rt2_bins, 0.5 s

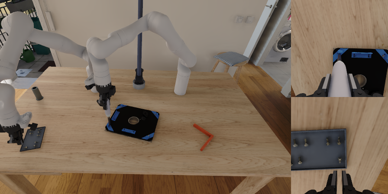R 593 -584 72, 4 -16 -99, 98 21 0, 8. L 447 -158 203, 0 -1 -100, -97 23 0, 30. Camera 1072 28 783, -77 2 -64, 0 100 4

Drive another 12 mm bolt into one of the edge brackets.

0 128 124 105 125 128 128 228 128 128 128 128 128 128 254
